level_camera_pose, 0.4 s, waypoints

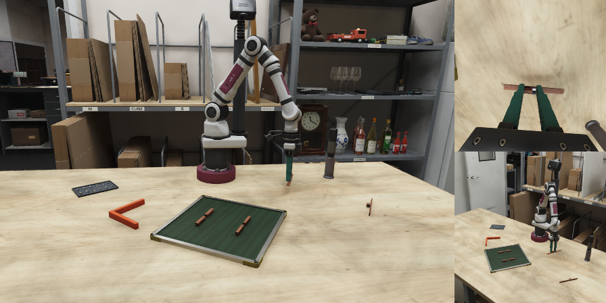R 244 390 1116, 3 100 0, 30 -1 95, 25. Camera 1212, 0 25 97, 100 -2 0
R561597529503600500530499595025

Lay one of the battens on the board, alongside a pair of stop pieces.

R554595519502600499569500573019
